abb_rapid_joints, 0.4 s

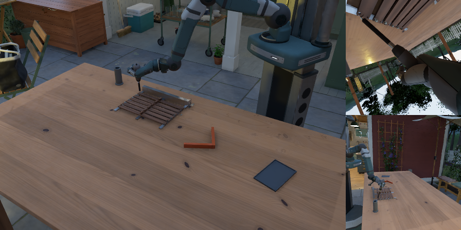R joints 30 67 94 -65 -113, 658 -385 184, 44 -89 15, 85 36 -38, 0, tips 35 64 103, 20 38 67, 5 36 68. Torso joints 711. Base. Camera 1239 1015 880, -43 -71 -55, -85 52 -1
MoveAbsJ [29.8,66.7,94.3,-64.8,-113.4], vmax, fine, tool0;
g_MoveTo 0.0;
Set_thumb [35.1,64.1,102.5];
Set_index [19.9,38.2,67.4];
Set_middle [5.4,35.9,68.4];
Set_torso [710.5];
Set_base [0.0,0.0,0.0];

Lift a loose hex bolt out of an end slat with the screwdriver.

MoveAbsJ [34.0,63.6,96.5,-64.0,-99.7], vmax, fine, tool0;
Set_thumb [34.8,65.8,102.0];
Set_index [20.9,45.8,57.6];
Set_middle [5.7,43.9,57.5];
